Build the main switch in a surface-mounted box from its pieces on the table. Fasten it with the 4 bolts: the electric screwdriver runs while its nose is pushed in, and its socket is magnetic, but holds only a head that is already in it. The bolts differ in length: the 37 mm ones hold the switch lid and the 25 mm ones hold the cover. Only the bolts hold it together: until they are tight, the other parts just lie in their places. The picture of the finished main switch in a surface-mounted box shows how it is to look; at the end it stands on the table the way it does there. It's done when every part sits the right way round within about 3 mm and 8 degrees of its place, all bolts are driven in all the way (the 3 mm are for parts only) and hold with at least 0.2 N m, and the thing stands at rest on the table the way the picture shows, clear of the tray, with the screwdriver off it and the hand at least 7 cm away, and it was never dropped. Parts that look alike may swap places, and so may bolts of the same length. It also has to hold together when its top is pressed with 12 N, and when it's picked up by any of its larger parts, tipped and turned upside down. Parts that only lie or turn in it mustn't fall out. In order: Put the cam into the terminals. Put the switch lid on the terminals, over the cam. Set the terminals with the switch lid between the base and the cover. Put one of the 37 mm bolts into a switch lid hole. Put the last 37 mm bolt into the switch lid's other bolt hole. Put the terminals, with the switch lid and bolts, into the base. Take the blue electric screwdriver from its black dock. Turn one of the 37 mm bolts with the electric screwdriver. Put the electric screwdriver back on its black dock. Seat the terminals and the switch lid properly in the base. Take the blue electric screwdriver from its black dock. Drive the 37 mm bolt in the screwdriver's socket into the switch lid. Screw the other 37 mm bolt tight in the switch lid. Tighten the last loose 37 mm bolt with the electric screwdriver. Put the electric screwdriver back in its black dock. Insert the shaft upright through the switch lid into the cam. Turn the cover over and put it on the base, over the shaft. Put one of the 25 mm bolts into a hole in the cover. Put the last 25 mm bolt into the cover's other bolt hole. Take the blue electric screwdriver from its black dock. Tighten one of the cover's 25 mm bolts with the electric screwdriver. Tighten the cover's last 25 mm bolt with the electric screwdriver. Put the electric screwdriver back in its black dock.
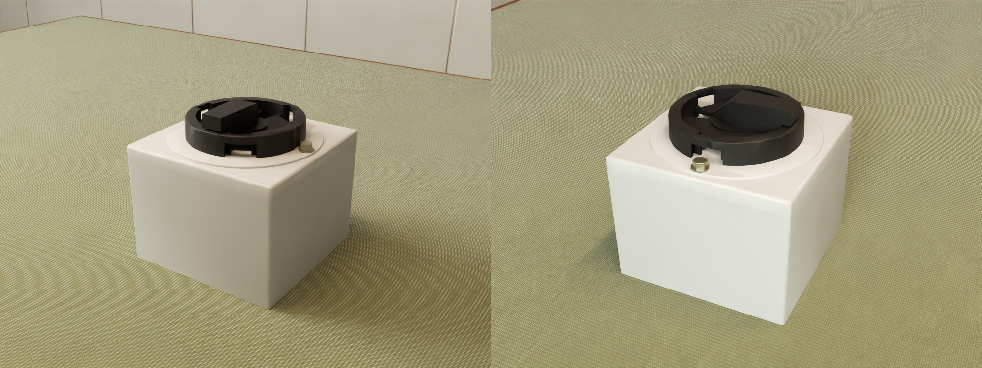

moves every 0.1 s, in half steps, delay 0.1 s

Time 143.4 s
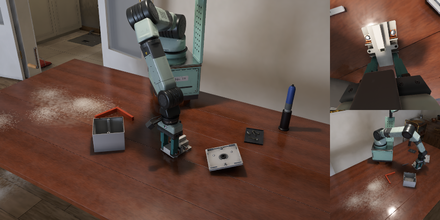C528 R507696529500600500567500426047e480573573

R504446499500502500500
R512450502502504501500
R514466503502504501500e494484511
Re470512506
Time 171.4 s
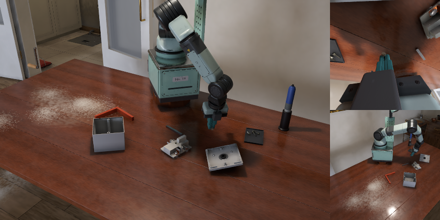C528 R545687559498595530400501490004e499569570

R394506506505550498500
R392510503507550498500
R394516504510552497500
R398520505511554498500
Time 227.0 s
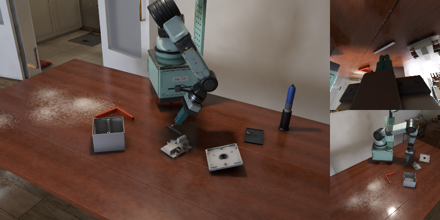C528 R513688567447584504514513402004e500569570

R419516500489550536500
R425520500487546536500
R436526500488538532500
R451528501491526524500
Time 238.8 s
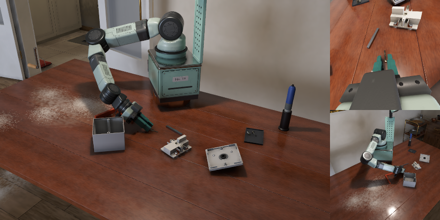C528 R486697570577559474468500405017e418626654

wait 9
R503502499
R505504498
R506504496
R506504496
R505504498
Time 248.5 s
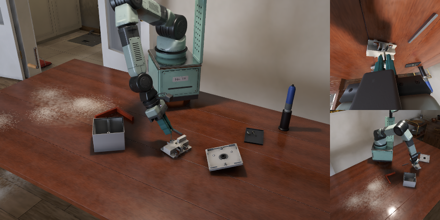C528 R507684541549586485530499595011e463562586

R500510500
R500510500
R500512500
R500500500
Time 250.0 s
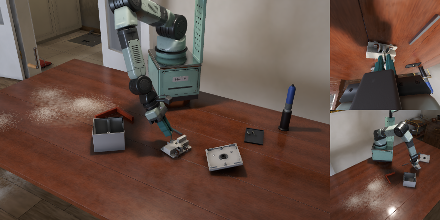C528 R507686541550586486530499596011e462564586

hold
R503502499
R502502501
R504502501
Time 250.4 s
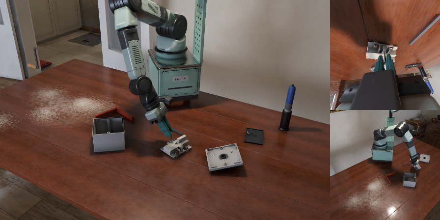C528 R507686541550586486530499595011e462564586

R501502503
R499502502
R497502503
R497502501
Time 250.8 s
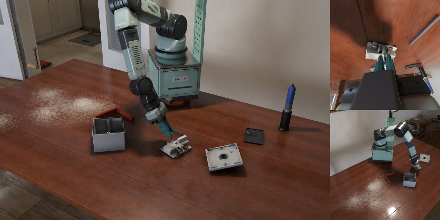C528 R507686541550586486530499596011e462565586

R497504501
R496504499
R497502497
hold
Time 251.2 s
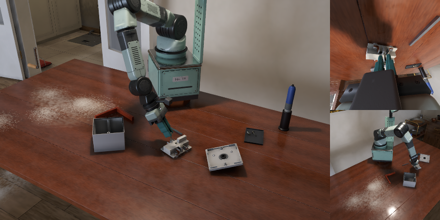C528 R507687541550586486530499595011e462565586

R501500496
R501502496
R502502501
R501502503
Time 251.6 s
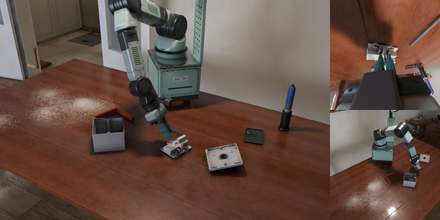C528 R507687540550586486530499595011e462566585

hold
hold
hold
hold
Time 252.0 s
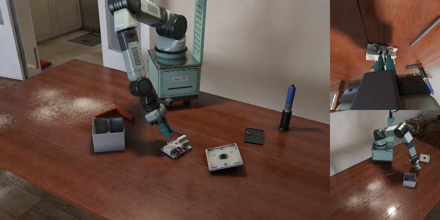C528 R507687541550586486530499595011e462566585

Re510496495
R502502501
R502506501
R500512500
R500512500
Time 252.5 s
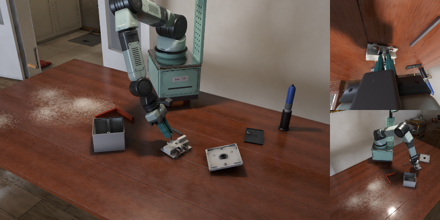C528 R507688541549586486530499595011e463566584

R500512500
R500510500500502500500
R500512500
R499512502
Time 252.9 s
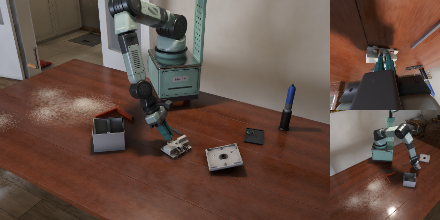C528 R507691541550586485530499595011e462568584

R499508502
hold
hold
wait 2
R500500500500500500514
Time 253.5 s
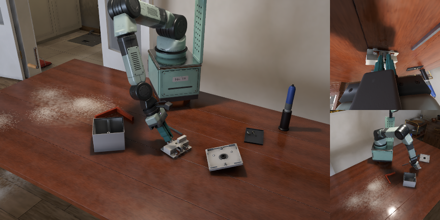C528 R507692541550586485530499595011e461569583

R500500500500500500504
hold
hold
hold
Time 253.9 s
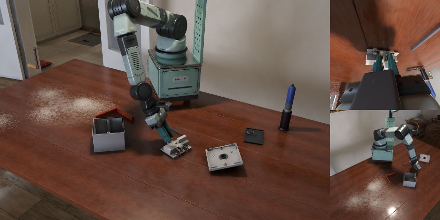C528 R507692541550586485530499595015e461569583

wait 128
R496484501
R490462503499498502500
R489454502498492506500
R492464497494484511500
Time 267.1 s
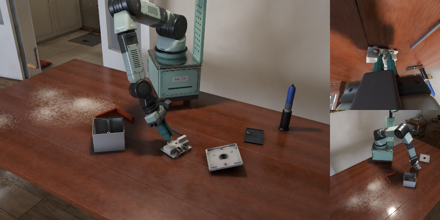C528 R506687541549586486529499596015e464563586

R500476489491470520500
R502484482487458529535
R507490475488448534500
R505496470489446534500
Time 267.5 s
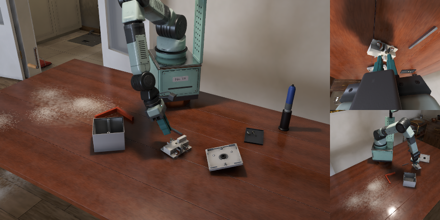C528 R505682539537592489505509599015e478556583

R507498469491442535500
R507500470494442534500
R506504472497442533500
R505508474500442530500
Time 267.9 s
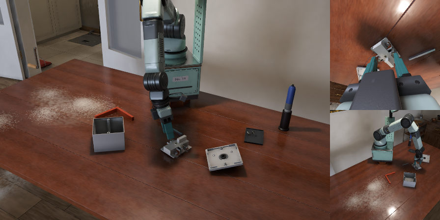C528 R507682532517598496462511592050e497555578

R503512480503450527500
R501514485503462520500
R501510492502478511500
hold
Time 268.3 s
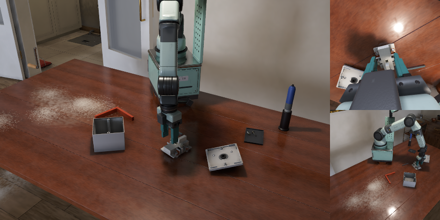C528 R507684529502600500435501576050e506558576

hold
hold
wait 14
R502514501499500502500
R502532501
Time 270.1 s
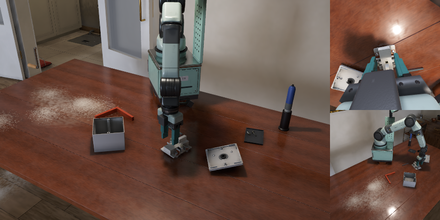C528 R507685528500600501432500574050e508560575

R502544501
R500546500
R500538500
R501526498
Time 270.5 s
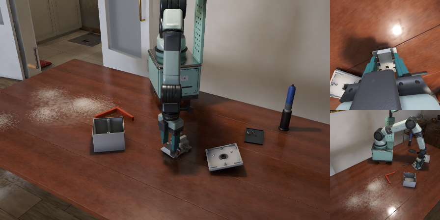C528 R507693529500600501432499574050e508565572

R500514500
hold
hold
hold
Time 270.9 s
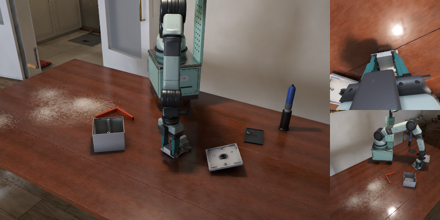C528 R507696529500600500432500574050e508568571

R500500500502500501500
hold
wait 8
R500500500500500500460
R500500500500500500460
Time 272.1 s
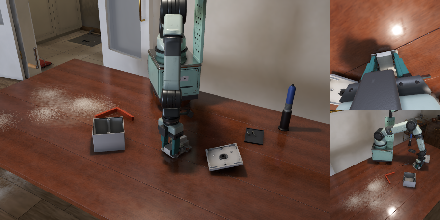C528 R507696529499600501432499574050e508568571

R500500500500500500460
R500500500500500500460
R500500500500500500490
R500500500500500500490
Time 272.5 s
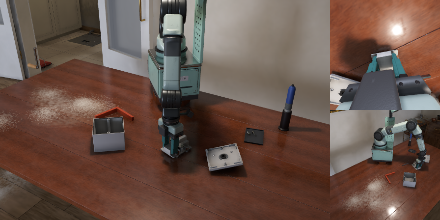C528 R507696529499600501432499574039e508568571

R500500500500500500490
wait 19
R498488499
R494464500500502500500
R482442502500506500500
R466430507500512500500
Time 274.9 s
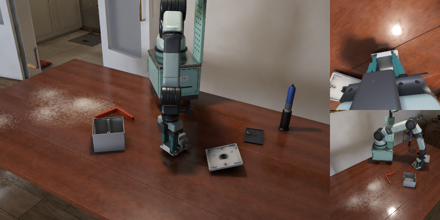C528 R506690529499600501434499575039e508563573

R445430512500518500500
R425434517500520500500
R411444521500522500500
R405452521500522500500
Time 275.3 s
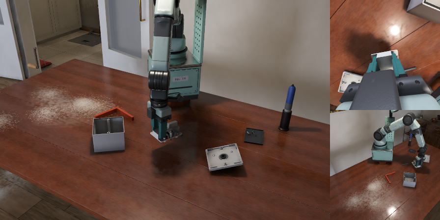C528 R492676532499600500445499583039e500552580

R403462522500522500500
R401466521500520500500
R399472520500520500500
R398478522501522498500
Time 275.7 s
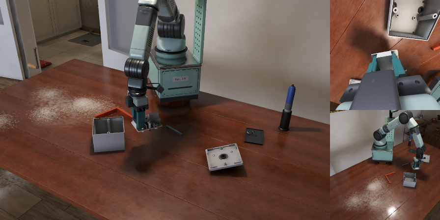C528 R471669537499600500458499591039e489548585

R395482525500522500500
R396486524500522500500
R401494521500522500500
R405502521500522500500
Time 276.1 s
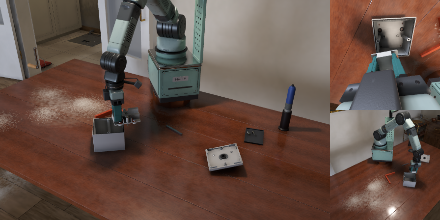C528 R449667542500600500473500596039e478548589

R420510520500520500500
R439520514500514500500
R465522508500508500500
R483514505
